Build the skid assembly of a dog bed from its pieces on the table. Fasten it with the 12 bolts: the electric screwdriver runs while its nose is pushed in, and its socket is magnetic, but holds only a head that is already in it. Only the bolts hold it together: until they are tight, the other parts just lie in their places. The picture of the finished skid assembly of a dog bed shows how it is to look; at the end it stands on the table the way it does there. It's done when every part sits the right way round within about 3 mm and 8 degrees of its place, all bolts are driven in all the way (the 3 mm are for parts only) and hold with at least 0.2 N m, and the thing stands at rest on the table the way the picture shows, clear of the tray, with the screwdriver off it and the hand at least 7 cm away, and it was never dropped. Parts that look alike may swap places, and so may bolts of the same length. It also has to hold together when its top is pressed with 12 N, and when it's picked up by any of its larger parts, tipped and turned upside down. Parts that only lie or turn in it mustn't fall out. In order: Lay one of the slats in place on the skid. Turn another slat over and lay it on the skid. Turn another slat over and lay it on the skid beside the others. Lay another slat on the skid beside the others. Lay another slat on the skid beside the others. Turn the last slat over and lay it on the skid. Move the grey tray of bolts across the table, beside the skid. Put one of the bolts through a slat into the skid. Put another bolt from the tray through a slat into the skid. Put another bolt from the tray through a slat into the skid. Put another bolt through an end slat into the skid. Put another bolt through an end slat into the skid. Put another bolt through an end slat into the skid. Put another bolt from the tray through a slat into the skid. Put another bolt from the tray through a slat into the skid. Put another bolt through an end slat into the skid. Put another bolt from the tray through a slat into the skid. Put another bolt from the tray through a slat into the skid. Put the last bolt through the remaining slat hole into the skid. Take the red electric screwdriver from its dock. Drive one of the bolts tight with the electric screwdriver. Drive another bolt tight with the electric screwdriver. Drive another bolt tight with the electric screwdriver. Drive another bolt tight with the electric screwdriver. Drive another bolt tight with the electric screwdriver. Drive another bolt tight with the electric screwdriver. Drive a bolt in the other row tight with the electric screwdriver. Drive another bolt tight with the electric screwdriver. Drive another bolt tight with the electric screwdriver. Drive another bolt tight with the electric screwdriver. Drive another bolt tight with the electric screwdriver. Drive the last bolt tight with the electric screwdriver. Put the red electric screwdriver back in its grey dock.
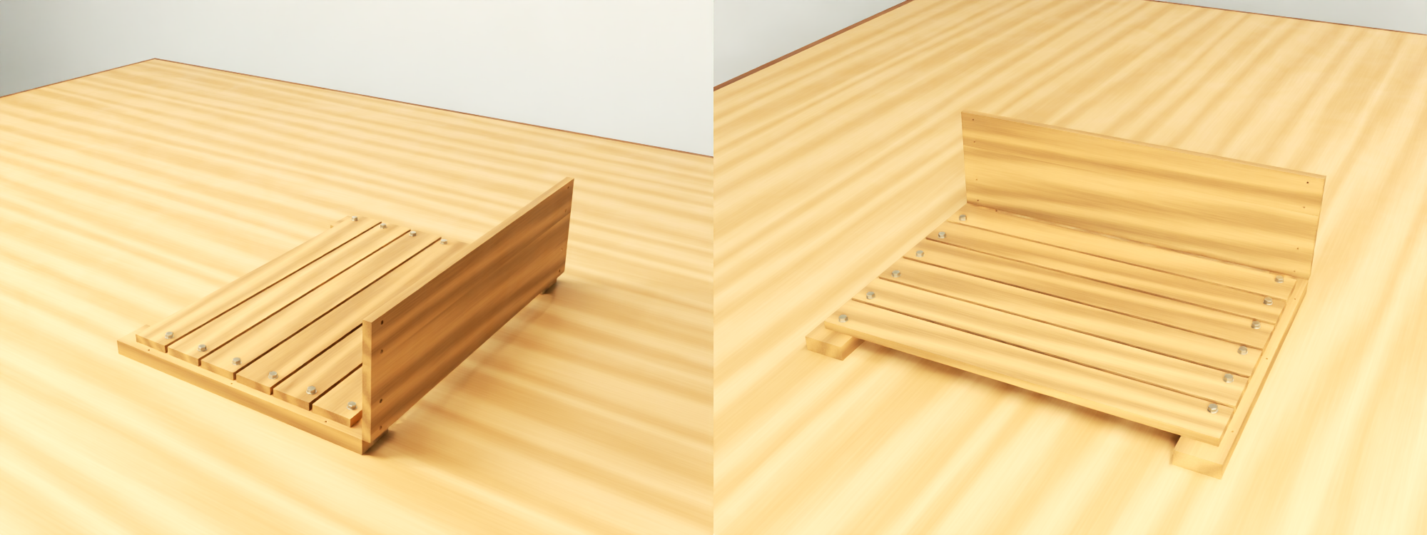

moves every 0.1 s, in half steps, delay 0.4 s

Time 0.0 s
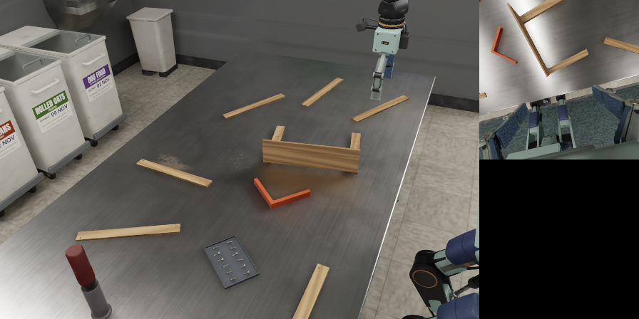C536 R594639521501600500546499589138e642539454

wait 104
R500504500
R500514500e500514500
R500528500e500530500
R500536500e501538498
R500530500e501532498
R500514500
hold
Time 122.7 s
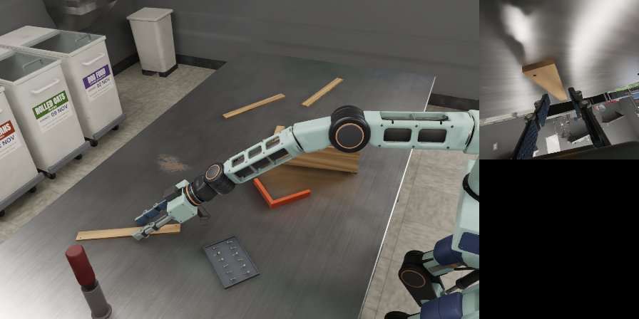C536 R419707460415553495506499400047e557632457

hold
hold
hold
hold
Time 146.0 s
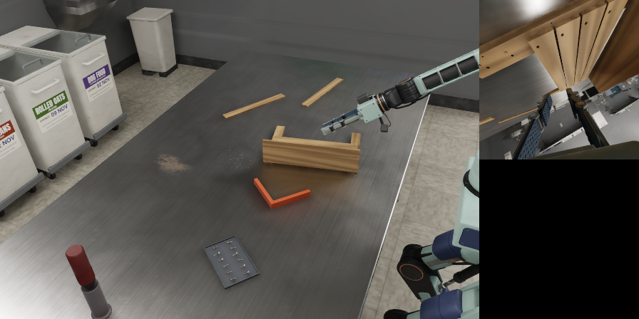C536 R568695560415551511474477406037e694610522

R500500500 B500475500
B500473499
B500472499
B500470500
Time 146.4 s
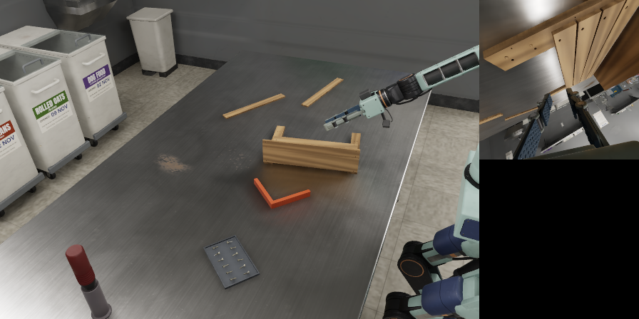C536 R572695567415551511474477406037e698610529

B499469500
B499467500
B500466500
B500464500
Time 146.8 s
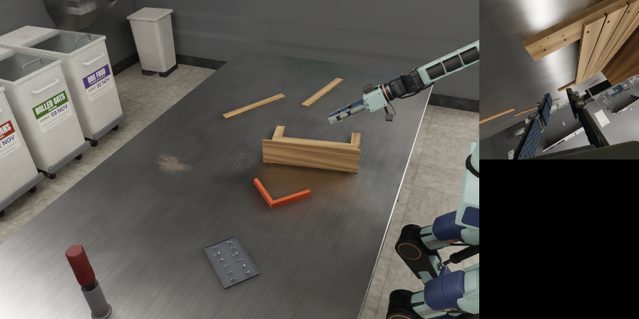C536 R577694578415551511474477406037e704610540

B500463500
B500462500
B500462500
B500461499
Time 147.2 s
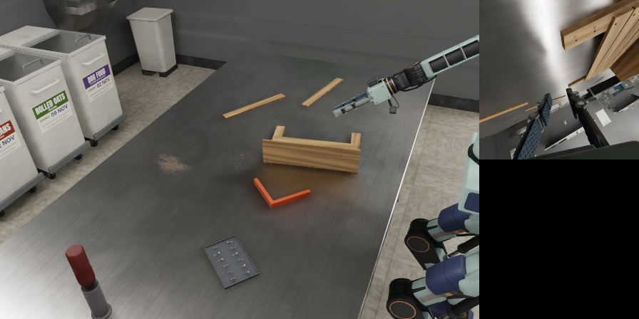C536 R584695590415551511474477406037e711610553

B500460499
B500460500
B500459500
B500459500
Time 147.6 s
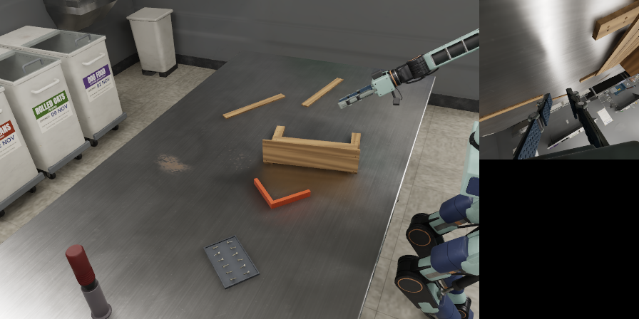C536 R591695603415551511474477406037e716610564

B499460500
B499460500
B500460499
B500461499
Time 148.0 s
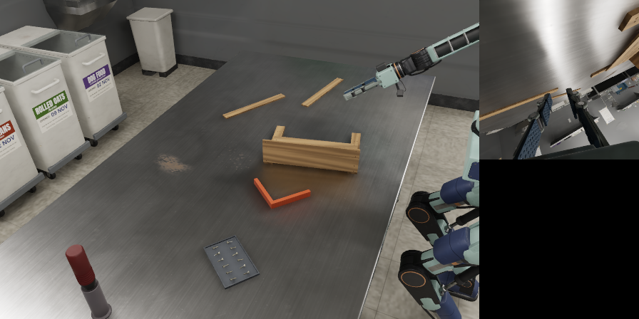C536 R599694619415551512474477406037e725610580

B500461500
B500461500
B500463500
B500464500
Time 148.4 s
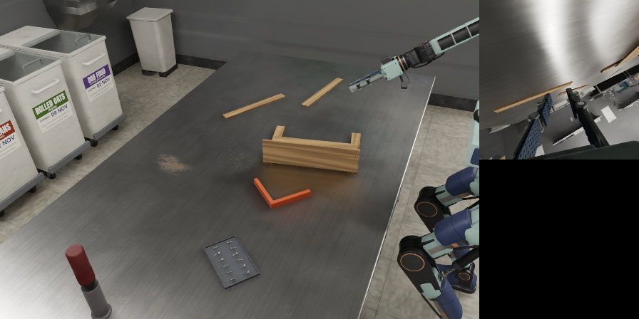C536 R608695636415551512473477406037e735610599

B500465500
B500466500
B500468500
B500469500
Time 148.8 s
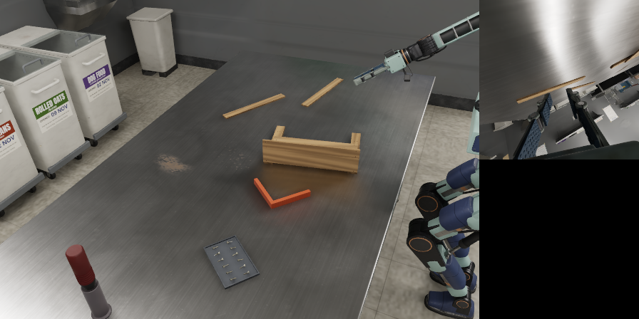C536 R615695649415551512473477406037e741610610

B500471499
B499473499
B499475500
B500476500
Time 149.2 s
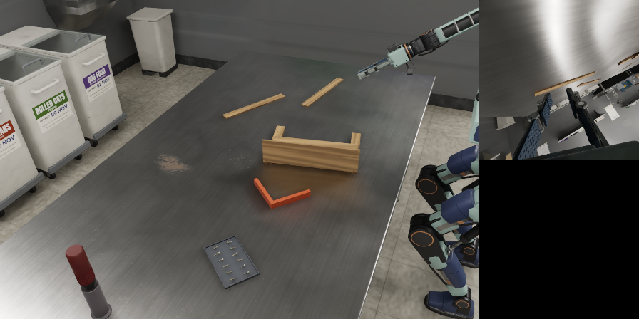C536 R623695664415551512473477406037e749610626

B500478500
B500480500
B500482500
B500485500
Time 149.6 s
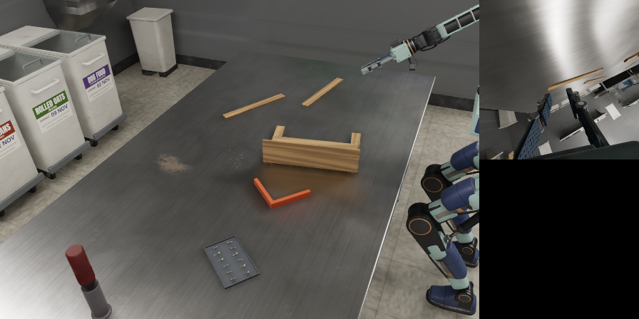C536 R628694674415551512473477406037e755610635

B500487500
B500489500
B500492500
B500494500
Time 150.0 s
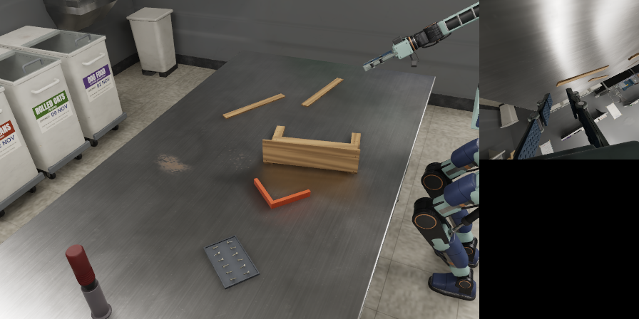C536 R632694681415551512473477406037e758610641

hold
hold
hold
hold
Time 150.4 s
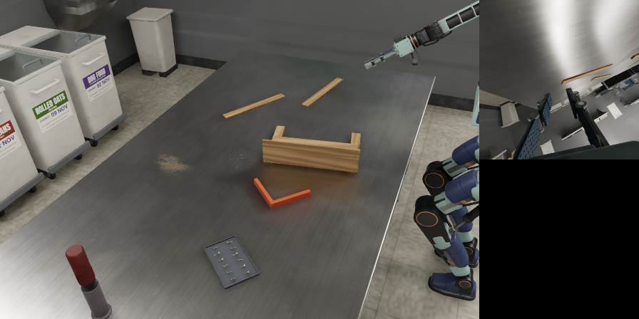C536 R634695685415551512473477406037e760610645

hold
hold
hold
hold
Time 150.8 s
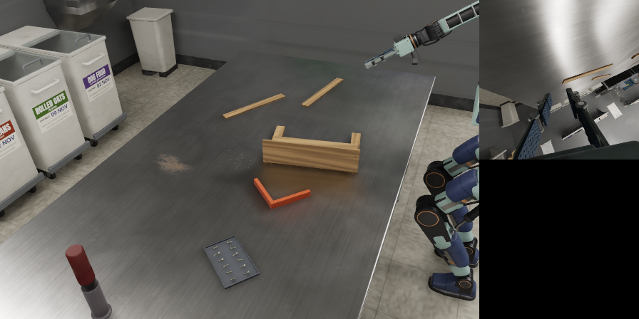C536 R634694685415551512473477406037e760610646

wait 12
R494498498500498500510
R475494492503494499500
R454492485503490499500
R435492480503484499500
R422494476504482499500
R412498473507480498500
R407498469507478498500
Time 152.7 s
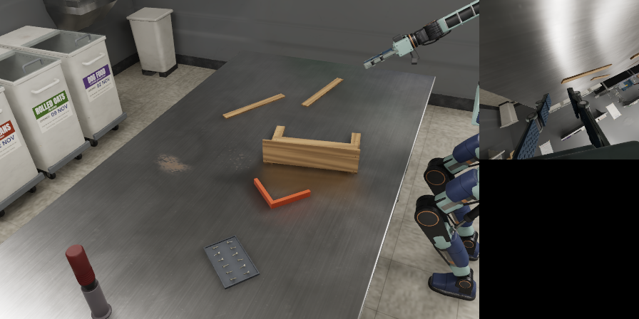C536 R631694684415552510476478405047e756609648

R406502471507476498500
R405504470506476500500
R405506470506478500500
R407506469506478500500
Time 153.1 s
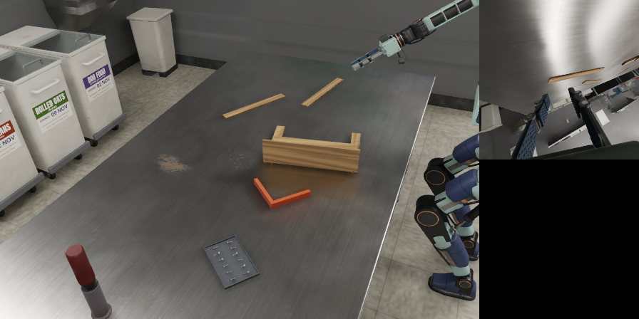C536 R616693680415552501488481403047e744608653

R405504470506478500500
R406506473506478500500
R402506471508478503500e405530500
R403510469508478503500
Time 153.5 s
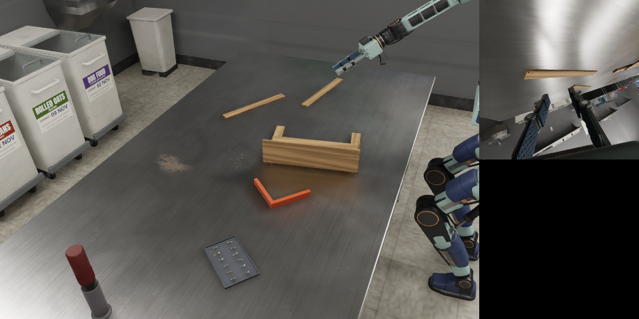C536 R593694672416553486507486401047e718609658

R403510469506478502500
R404510472506478502500
R405512470507478504500
R407512469507480504500
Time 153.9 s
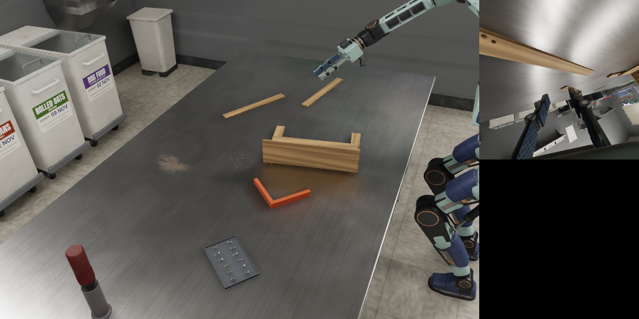C536 R572695666419553474525491404047e697614658

R413512471505482504500
R424514476505484504500
R434516482503486503500
R449518487503490503500
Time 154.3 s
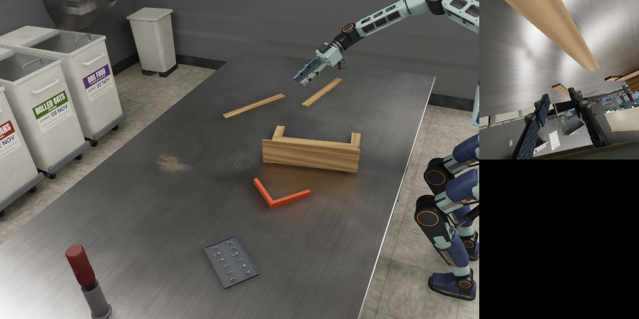C536 R554697661424553464540495408047e679621654

R473520493
R494518500
R501510504
hold
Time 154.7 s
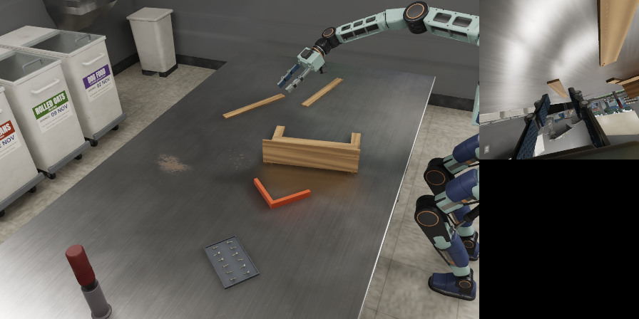C536 R537701655428553455552498415047e659635643

hold
hold
hold
hold
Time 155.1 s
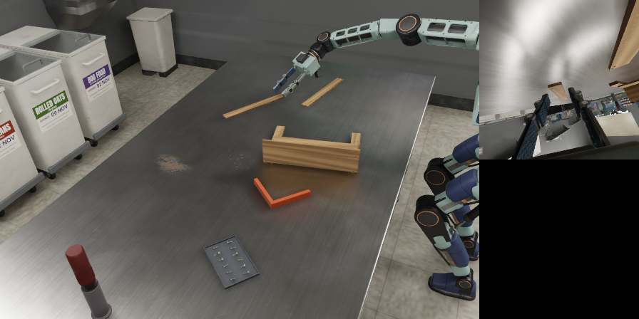C536 R534704654429553454554499416047e654642638

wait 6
R500502500
R498506499
R498510499
R498510499
R500510500
R499510502
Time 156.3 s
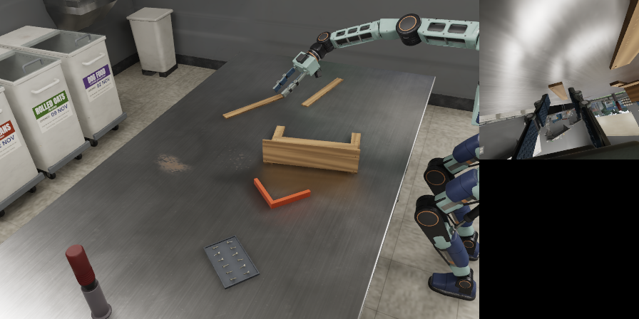C536 R534704654428553454553500416047e654642638

R499508502
R500508500
R500508500
R500510500
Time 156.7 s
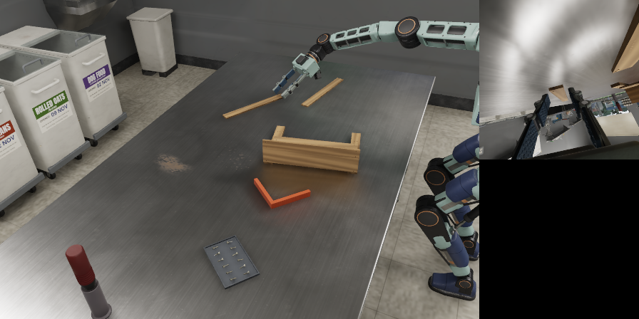C536 R534707654428553454554500416047e652645636

R500500500
hold
hold
hold
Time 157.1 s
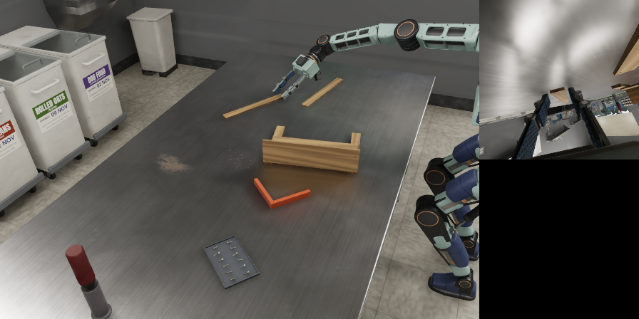C536 R534707654428553454553500416047e652646635

hold
hold
hold
hold
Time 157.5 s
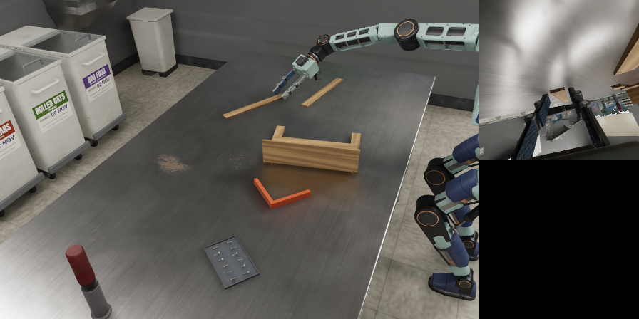C536 R534707654428553454553500416047e652646636

R500500500500500500469
hold
hold
hold
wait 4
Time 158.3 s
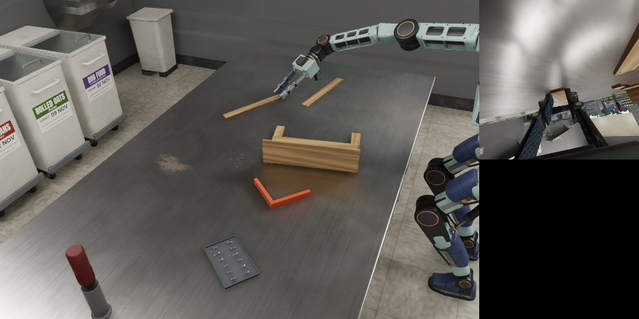C536 R534707654428553454554500416031e652646636

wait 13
R500498500
R500490500
R505480497500498500500
R527474490500490500500
R551476481500480500500
R570482475500472500500
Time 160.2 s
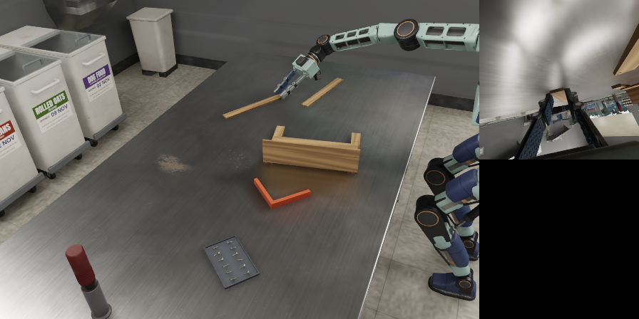C536 R534707654428553454554500416030e652646636

R582486468498466499500
R587490466498464499500
R589490467498464499500
R591492467498462499500
